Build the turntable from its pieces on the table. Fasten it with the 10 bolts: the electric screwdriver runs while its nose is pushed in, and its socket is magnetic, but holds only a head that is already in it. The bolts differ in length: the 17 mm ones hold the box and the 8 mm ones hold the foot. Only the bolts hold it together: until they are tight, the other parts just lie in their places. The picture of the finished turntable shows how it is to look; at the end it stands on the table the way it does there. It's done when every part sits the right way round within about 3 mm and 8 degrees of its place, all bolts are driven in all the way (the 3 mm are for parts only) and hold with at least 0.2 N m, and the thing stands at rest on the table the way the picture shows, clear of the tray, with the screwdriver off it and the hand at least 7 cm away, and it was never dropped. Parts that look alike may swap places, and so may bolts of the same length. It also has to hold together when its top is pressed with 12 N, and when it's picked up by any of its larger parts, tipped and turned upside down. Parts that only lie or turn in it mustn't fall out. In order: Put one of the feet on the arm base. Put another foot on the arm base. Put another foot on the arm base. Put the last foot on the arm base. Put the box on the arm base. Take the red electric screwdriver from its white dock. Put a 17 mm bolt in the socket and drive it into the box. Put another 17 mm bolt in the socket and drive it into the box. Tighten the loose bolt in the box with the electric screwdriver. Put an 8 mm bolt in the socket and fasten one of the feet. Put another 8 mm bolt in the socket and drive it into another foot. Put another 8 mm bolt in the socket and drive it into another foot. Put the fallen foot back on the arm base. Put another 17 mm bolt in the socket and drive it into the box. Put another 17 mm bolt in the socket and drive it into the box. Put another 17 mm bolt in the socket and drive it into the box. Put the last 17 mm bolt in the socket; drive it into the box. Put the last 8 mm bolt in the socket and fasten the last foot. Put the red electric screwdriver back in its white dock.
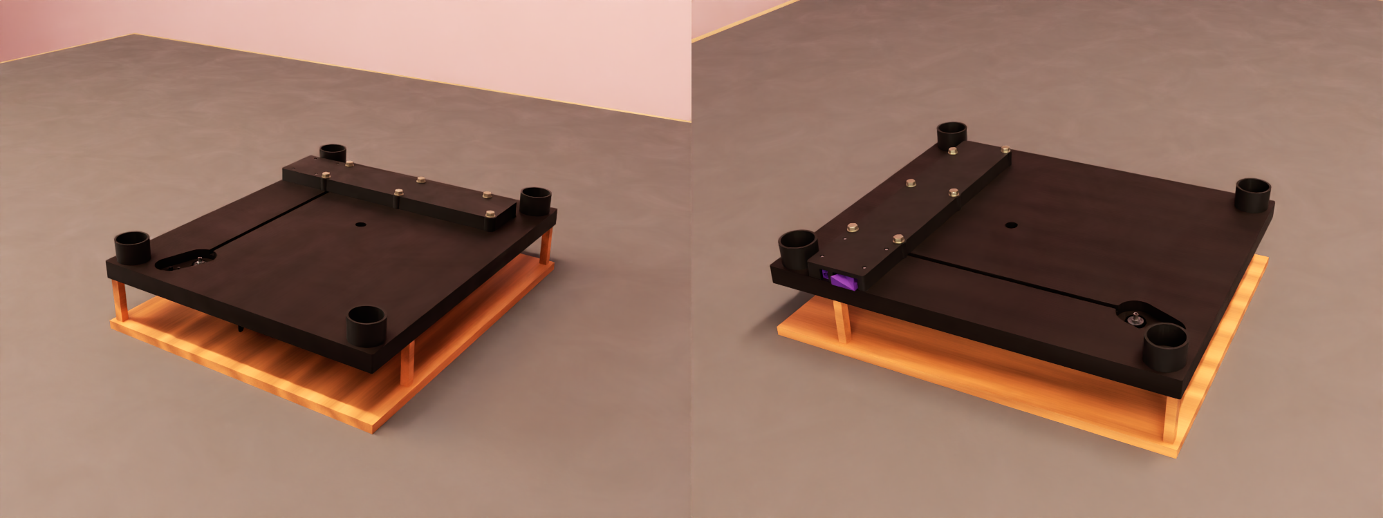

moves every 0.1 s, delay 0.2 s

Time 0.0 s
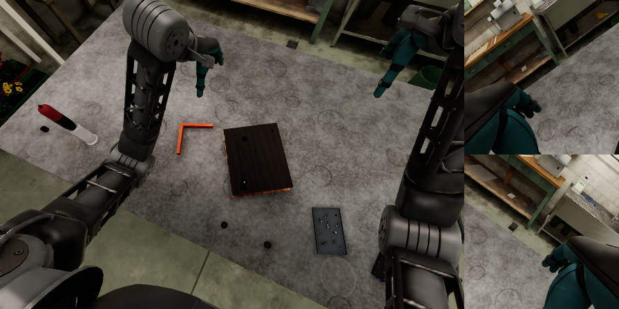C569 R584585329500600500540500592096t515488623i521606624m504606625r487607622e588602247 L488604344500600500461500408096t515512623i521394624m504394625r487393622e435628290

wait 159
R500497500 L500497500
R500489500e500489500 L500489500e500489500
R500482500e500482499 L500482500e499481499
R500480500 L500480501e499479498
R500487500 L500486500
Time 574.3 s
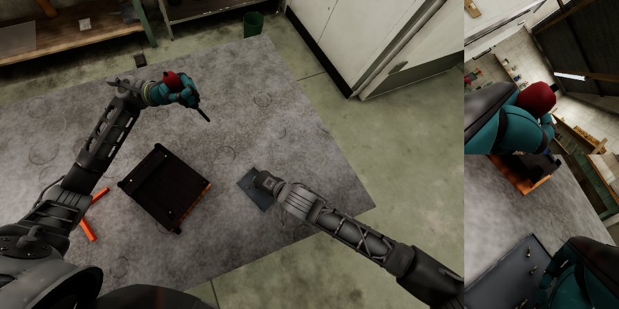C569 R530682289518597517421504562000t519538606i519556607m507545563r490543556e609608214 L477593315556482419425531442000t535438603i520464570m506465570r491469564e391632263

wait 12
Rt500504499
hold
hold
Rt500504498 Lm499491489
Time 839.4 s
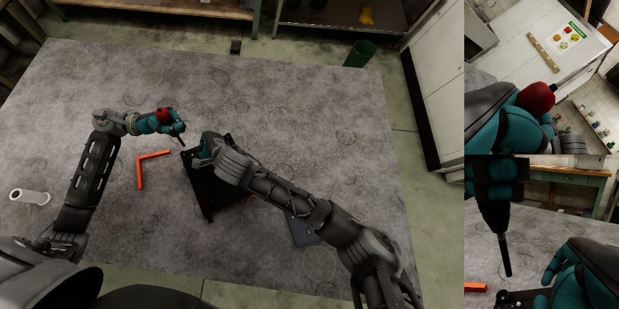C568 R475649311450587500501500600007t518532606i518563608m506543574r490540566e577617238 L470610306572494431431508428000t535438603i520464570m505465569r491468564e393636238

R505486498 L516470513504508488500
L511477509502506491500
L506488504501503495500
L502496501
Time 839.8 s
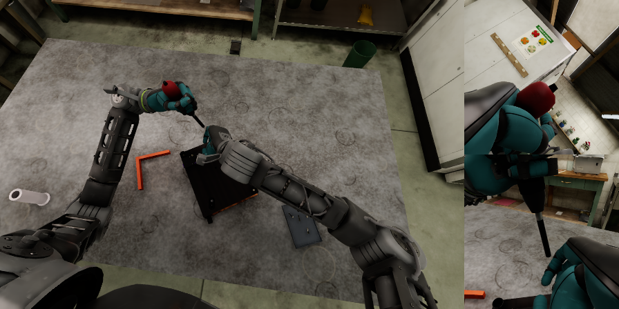C568 R479639309450587500501500600007t518532606i518563608m506543574r490540566e581613238 L477594313559485421425527439000t535438603i520464570m505465569r491468564e405638255

hold
hold
hold
R500500501 L500499500
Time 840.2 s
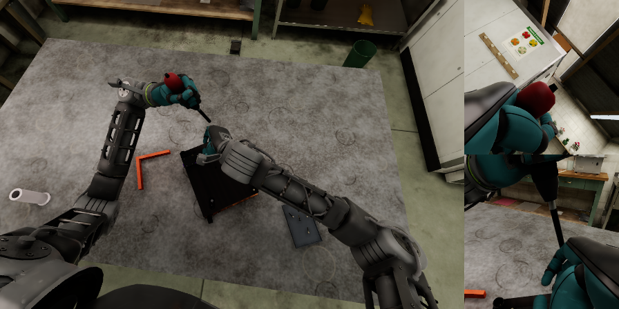C568 R479639309450587500501500600007t518532606i518563608m506543574r490540566e581613239 L479591314556483419425531442000t535438603i520464570m505465569r491468564e408638258

Lm501492489
hold
B499500501
Lr499490490 B492498506
B480494515
Lm500492489 B466491524
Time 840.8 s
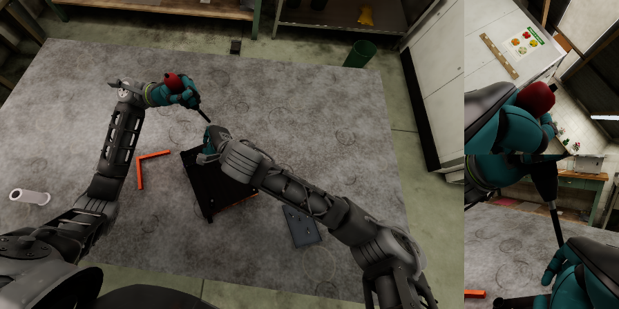C568 R479639309450587500501500600007t518532606i518563608m506543574r490540566e581613239 L479591314556482419425531441000t535438603i520464570m506465569r491468564e407638258

B455489532
B446487539
Lr499490491 B441487543
B439489543
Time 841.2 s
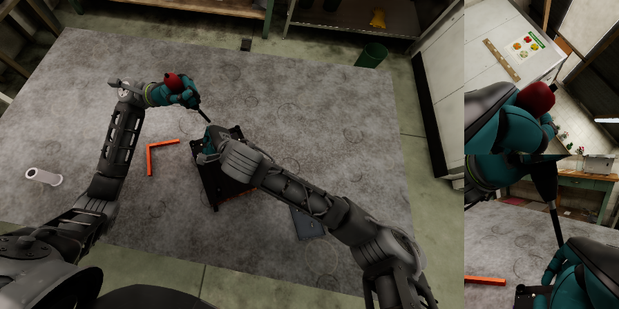C569 R475645305450587499499500600007t518532606i518563608m506543574r490540566e578619236 L475597310557483420426531441000t535438603i520464570m506465569r491469564e404644253

B441491542
B447494538
B456497532
Lm499492489 B467498524
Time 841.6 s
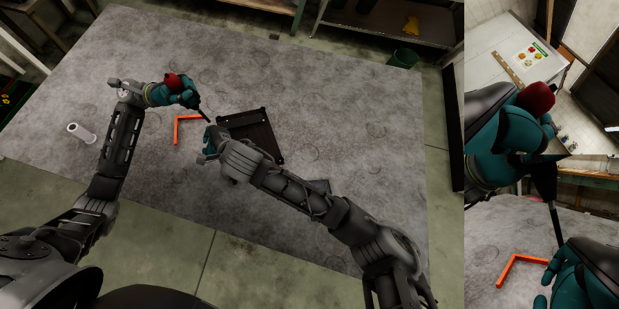C568 R477641308450587500500500600007t518532606i518563608m506543574r490540566e580614238 L477593313556483419425531441000t535438603i520464570m506465569r491469564e406640257

Li502490487 B480499515
hold
hold
hold
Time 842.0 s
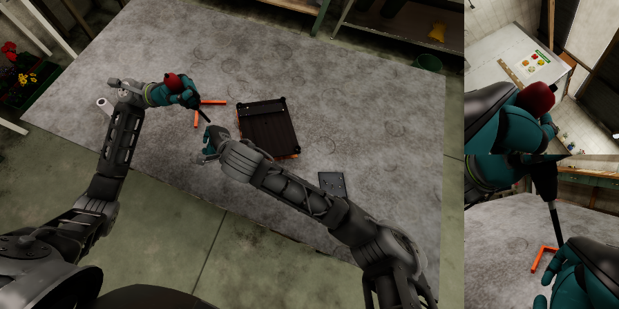C569 R479639310450587500502500600007t518532606i518563608m506543574r490540566e581612239 L478591314556482419425531442000t535438603i520464570m505465569r491469564e407638260

hold
Lm500492489
hold
L500499501
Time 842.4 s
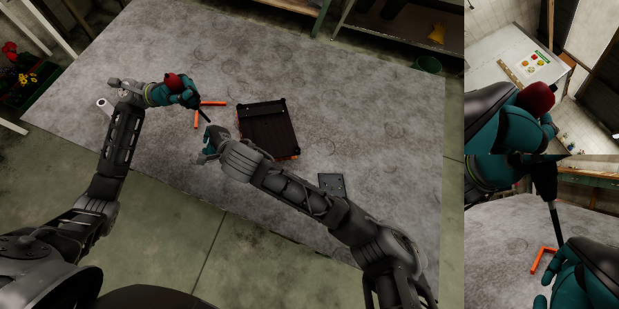C569 R483641310450587501501500600007t518532606i518563608m506543574r490540566e585614239 L483592315555483419425531442000t535438603i520464570m505465569r491469564e411640259

hold
hold
hold
Li501490486
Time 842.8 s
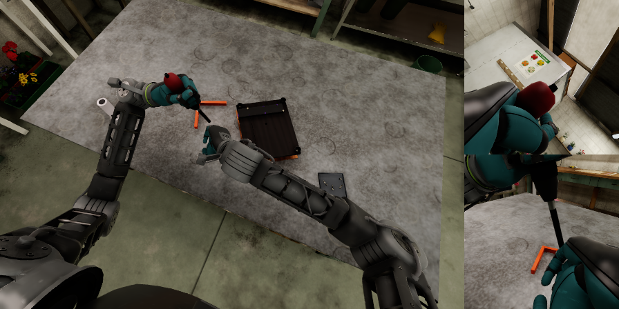C569 R479639311450587501502500600007t518532606i518563608m506543574r490540566e581612239 L479591315555482418424531442000t535438603i520464570m505465569r491469564e407638260

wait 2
Lm501492489
Rt500497505i499504506
Rt500487514i497517515
Rt501471517i497532516
Rt498465511i499535507
Rt497473503
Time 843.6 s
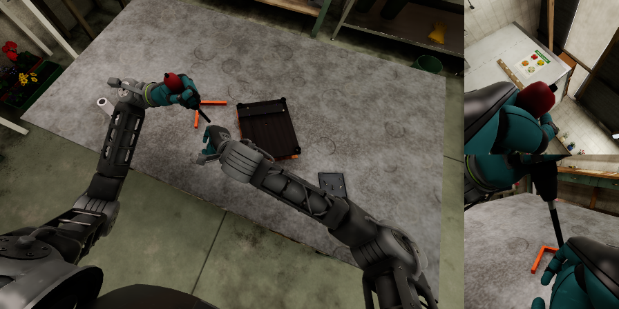C569 R479639311450587501502500600015t518527613i516570617m506543574r490540566e581612239 L479591315555483418424531442000t535438603i520464570m506465569r491469564e407638260

Rt497484499i500510498
Lm500492489
Ri500501500
Li502490486
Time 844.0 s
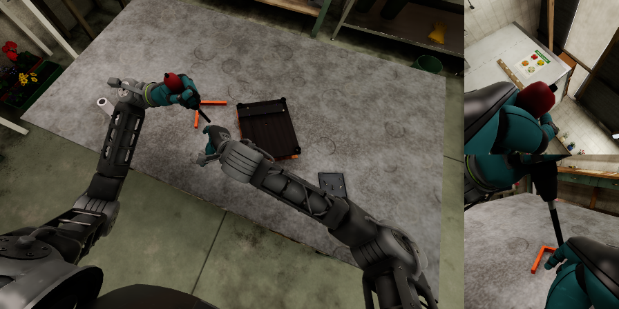C569 R479639311450587501502500600070t515490623i515605624m506543574r490540566e581612239 L479591315555483418424531442000t535438603i520464570m506465569r491469564e407638260

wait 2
Rt500502501i500497501
R502501500500498499500t500508502i500491502r500500499 Lm499492489
R505503500500494496500t500518504i500482504m500500498r500500498
R510505500501490494500t501525504i501476504m500500497r500500497
R513506500502486492500t501531501i501470501m500500497r500500497
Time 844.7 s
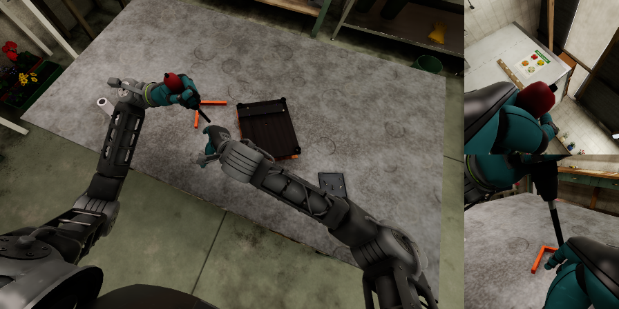C569 R480639311451587500501500600067t515490624i515602625m506543574r490540566e581612239 L479591315555483418424531442000t535438603i520464570m506465569r491469564e407638260

R515508499502484490500t501517500i501484500m500500497r500500497
R515508498502484490500t501513499i501488499m500500497r500500497
R514508498502484490500t500503499i500498499m500500498r500500499
R513508498503484491500t499499499i499502499m500500502r500500502
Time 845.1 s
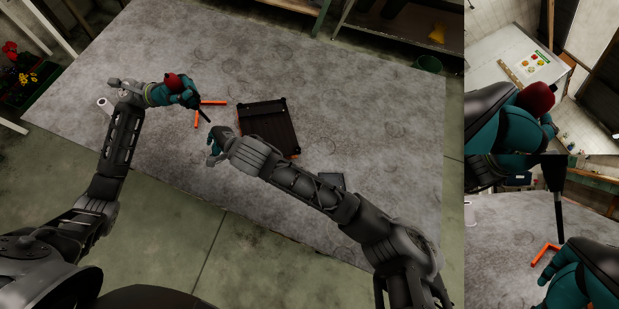C569 R485642310462592494482499598020t516522627i516570628m507543571r490540563e585607240 L479591315555482418424531442000t535438603i520464570m505465569r491469564e407638260

R513508498504484491500t499496498i499504498m500500502r500500504 Lm500492488
R514509499504484491500t499490499i499511499m500500502r500500504
R514508499504484491500t499495499i499505499m500500502
R514507499505484491500t500498499m500500503e508486501 Li501490486
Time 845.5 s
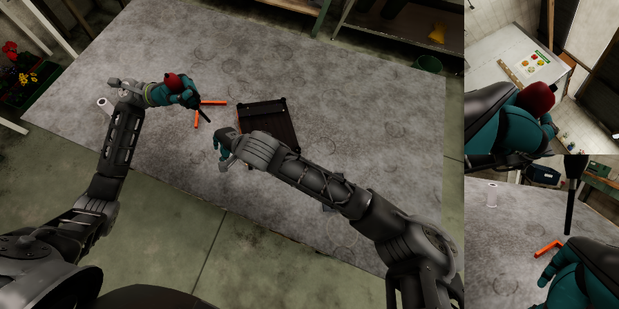C569 R492646309478597491459499591018t515524626i516570626m507543571r490540563e589601241 L479591315555482418424531442000t535438603i520464570m505465569r491469564e407638260

R515506498506484492500i500498499
R515503497506484492500t500504500i500498500
R515501495507483493500t500505499i500496499 Lm501492489
R515500495507483493500t501515497i501487498m500500498r500500498
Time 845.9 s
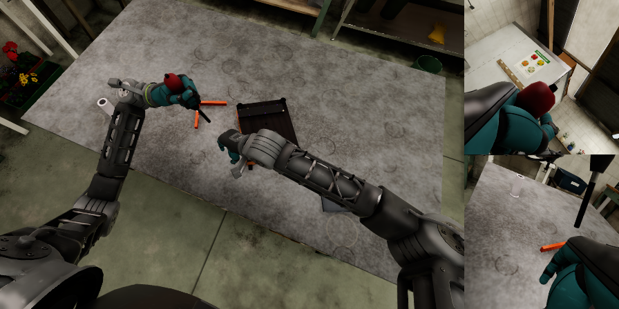C569 R499649308493600494438500579025t515519625i515575625m507543573r490540566e593597241 L479591315555483418424531442000t535438603i520464570m505465569r491469564e407638260

R516501496507484494500t502521494i503480495m500500497r500500497
R515500497508484494500t503527491i504474491m500500497r500500497 Lr500489491
R514500496508484495500t501512497i501488497m500500497r500500497
R514500497509484495500t498484505i497515505m500500502r500500503 Lm500492489
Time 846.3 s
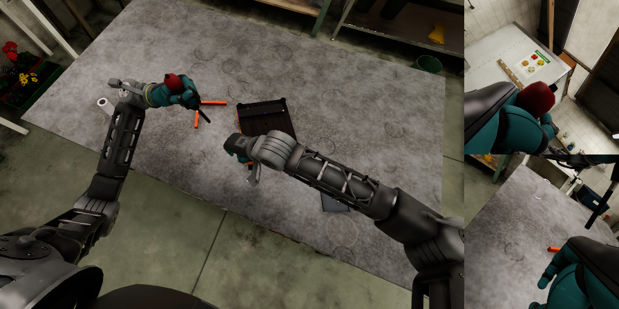C569 R506650307503600504421500561004t516534622i516562623m507543572r490540564e597593239 L479591315555482418424531442000t535438603i520464570m506465569r491469564e407638260

R515504497509484496500m500499503
R516509497509484496500
R516516497509484497500m499500502
R516521496509484497500
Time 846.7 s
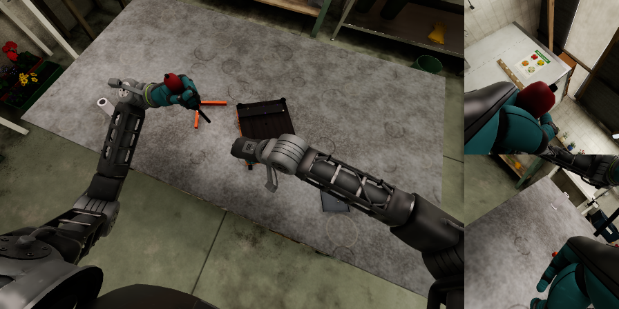C569 R512650306508598519408500540008t515531623i515564625m507543572r490540565e602590235 L479591315555483418424531442000t535438603i520464570m506465569r491468564e407638260

R515523497508486498500m500501501e508501490 Lr499490491
R512519499507489498500
R508512500505493499500
Lm499492489
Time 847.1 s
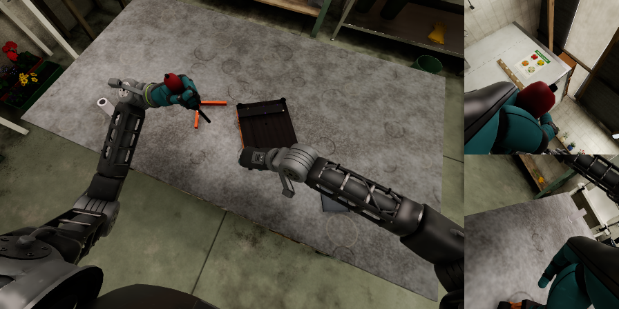C569 R519658304506594533402500518015t515526624i515568625m506543574r490540566e606591230 L479591315555483418424531442000t535438603i520464570m506465569r491468564e407638260

R501501500
hold
hold
hold
Lr499490491
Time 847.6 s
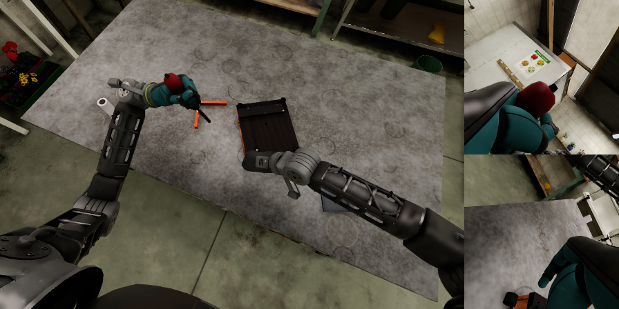C569 R521661304505593537401500512016t515526624i515568625m507543574r490540566e607591229 L479591315555483418424531442000t535438603i520464570m505465569r491468564e407638260

hold
Lm500491489
hold
hold
hold
hold
hold
Lm501492489
Li502491485
hold
hold
hold
hold
hold
Lm500492489
hold
hold
Li501490486
Lm499492489
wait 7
Lm500492489
hold
hold
hold
hold
Lm501491489
hold
hold
Li502490486
hold
hold
hold
Lm500492489
hold
hold
Lr499490490
Lm499492489
hold
hold
Li501490486
Lr499490491
hold
hold
hold
Lm500491489
hold
hold
hold
hold
Lm501492489
hold
hold
hold
hold
hold
hold
Lr500490491
hold
Li502490487m500491489
hold
hold
hold
Lm499492489
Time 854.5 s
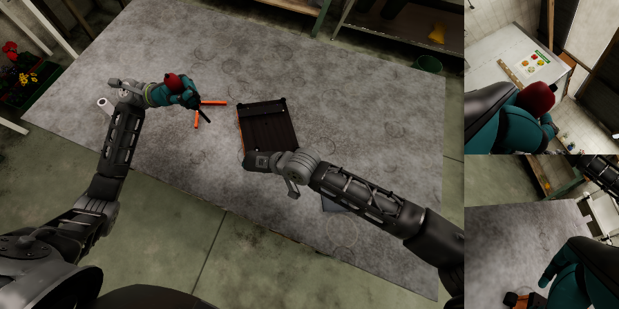C569 R521661304505593537401500512016t515526624i515568625m507543574r490540566e607591229 L479591315555482418424531442000t535438603i520464570m505465569r491468564e407638260

hold
Lr499490491
hold
Li501490486
hold
hold
hold
hold
Lm500492489
hold
hold
hold
hold
hold
Lm501492489
hold
hold
Lr499490491
hold
hold
hold
Lm500492489
hold
hold
hold
hold
hold
Lm499492489
hold
hold
hold
hold
hold
hold
Lm500492489
hold
hold
hold
Li502490486
Lm501492489
hold
hold
hold
hold
hold
hold
Lm500492489
hold
hold
hold
Lm499492489
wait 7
Lm500492489
hold
Li501491485
hold
hold
hold
R500502500500499500500
R499509500500496500500 Lm501492489
R498516499500494500500 Li501490486
R498522498500492500500
R498524498500491500500
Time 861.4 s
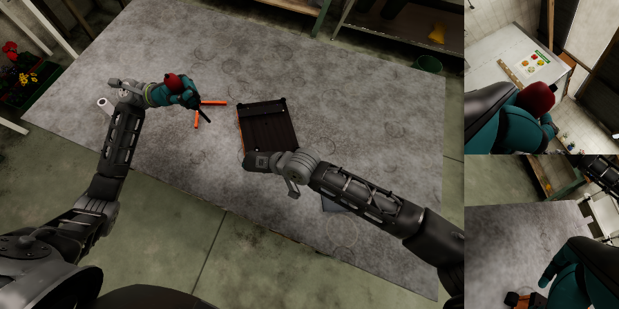C569 R521663304504593537400500510016t515526624i515568625m507543574r490540566e607592229 L479591315555482418424531442000t535438603i520464570m505465569r491468564e407638260

R498521500500494500500
R498517502500497499500
R499513503
R499510504
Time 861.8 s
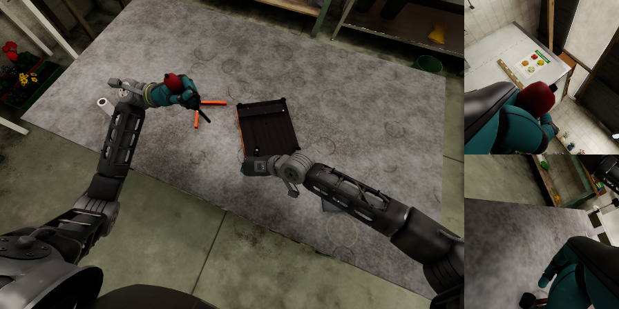C569 R520672304500593537400500499016t515526624i515568625m507543574r490540566e604596230 L479591315555482418424531442000t535438603i520464570m506465569r491468564e407638260

R500508504 Lm500492489
R499505503
hold
Li502490486
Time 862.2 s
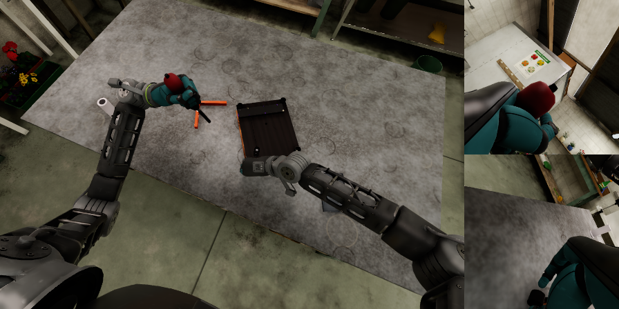C569 R519677305500593537400501498016t515526624i515568625m507543574r490540566e601598231 L479591315555483418424531442000t535438603i520464570m506465569r491468564e407638260

Rt500503500i500497500
Rt500504500i500496500
Rt500504500i500495500 Lm499492489
Rt500504500i500495500
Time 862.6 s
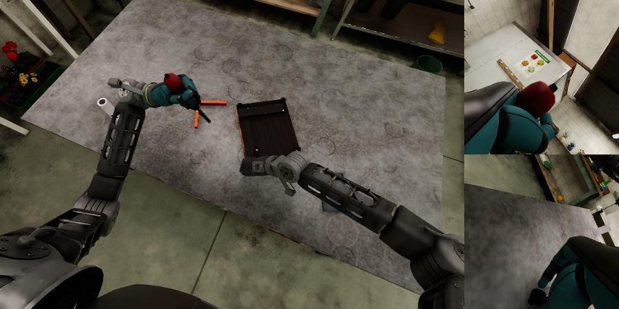C569 R519678306500593537400501498013t515527624i515567625m507543574r490540566e601599232 L479591315555482418424531442000t535438603i520464570m506465569r491468564e407638260

Rt500503500i500495500
Rt500503500i501495500
Rt500503500i501495500
Rt500504500i501495500
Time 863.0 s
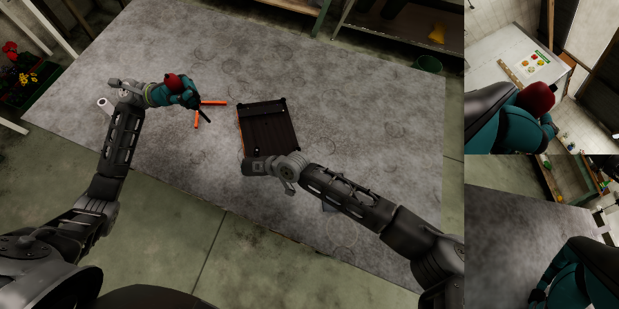C569 R519678306500593537400501498006t515532624i515561625m507543574r490540566e601599231 L479591315555482418424531442000t535438603i520464570m505465569r491468564e407638260

Rt500504500i500498500
Rt500502500i500501500 Li501490486m500492489
Rt500503499i500495498m500500499
Rt501505498i501491497m500500497r500500497
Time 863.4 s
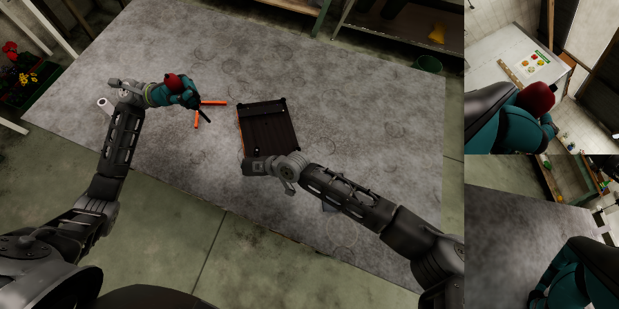C569 R519678306500593537400501498001t515535624i516558626m506543574r490540566e601599231 L479591315555483418424531442000t535438603i520464570m505465569r491468564e407638260

hold
Rt501506498m500500497r500500497
Rt501507498i501495498m500500497r500500497
Rm500500497 Lm501491489
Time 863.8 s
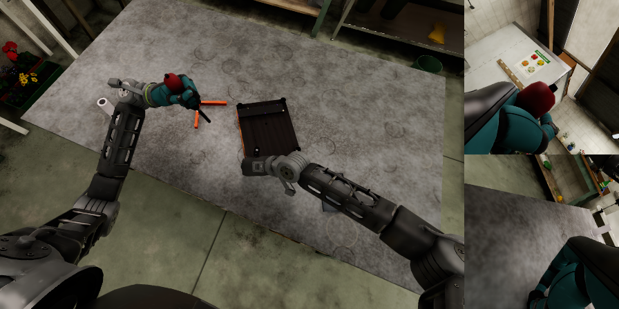C569 R519678306500593537400501498000t515534624i516555625m507544572r490540564e601599231 L479591315555483418424531442000t535438603i520464570m505465569r491468564e407638260

Rm500500497r500500497
Rm500500497r500501497
Rm500500497
hold
